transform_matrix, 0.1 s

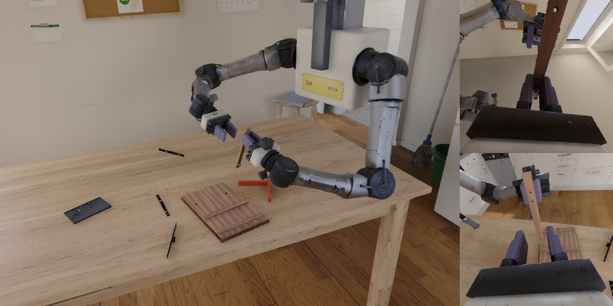R 498 -48 280, -7 92 -37, 100 8 0, 36. L 488 58 296, 7 -93 37, 100 8 1, 15. Base. Camera 1133 931 763, -49 -76 -43, -82 56 -4
right matrix: -0.034 0.997 -0.074 0.498 0.372 0.082 0.925 -0.048 0.928 0.004 -0.374 0.280; gripper: 0.036
left matrix: 0.040 0.996 0.074 0.488 -0.369 0.084 -0.926 0.058 -0.928 0.010 0.371 0.296; gripper: 0.015
base: 0.000 0.000 0.000

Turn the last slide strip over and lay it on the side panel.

right matrix: -0.035 0.997 -0.074 0.497 0.373 0.082 0.924 -0.030 0.927 0.005 -0.374 0.273
left matrix: 0.039 0.996 0.075 0.488 -0.369 0.084 -0.925 0.058 -0.928 0.009 0.371 0.297; gripper: 0.000
